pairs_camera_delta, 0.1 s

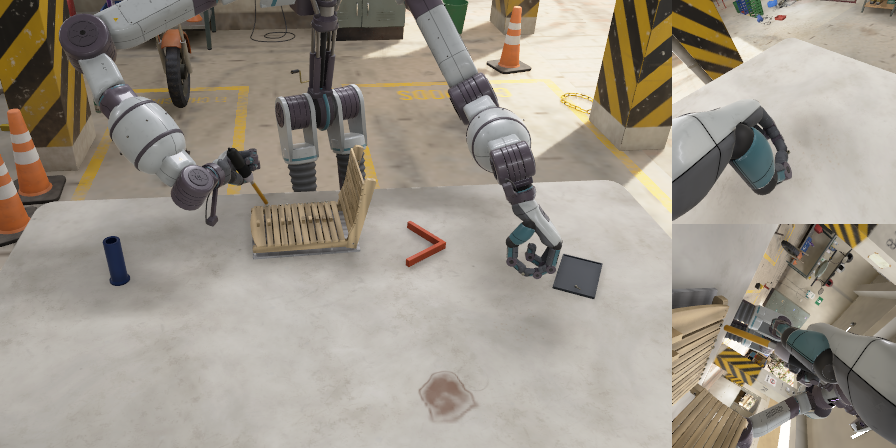R -175 -164 1697, 93 -20 32, -38 -47 80, 0, tips 86 117 97, 31 58 100, 6 49 87. L 419 112 1461, -31 89 33, -93 -36 10, 0, tips 24 -49 133, 28 -65 135, 8 -55 84. Base. Camera 966, 0 -84 -54

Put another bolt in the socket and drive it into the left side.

R: position x=-1 y=-13 z=-12 rotation rx=-0.5 ry=+0.0 rz=+0.0 thumb thumb_x=-3 thumb_y=+1 thumb_z=+1 index index_x=+0 index_y=+0 index_z=-4 middle middle_x=+1 middle_y=+2 middle_z=-6 | L: position x=-29 y=-1 z=-10 rotation rx=-3.0 ry=+4.5 rz=+7.7 thumb thumb_x=+1 thumb_y=-3 thumb_z=-1 index index_x=+0 index_y=+3 index_z=-2 middle middle_x=+0 middle_y=+0 middle_z=+1 | base forward=+0 left=+0 turn_left=+0.0
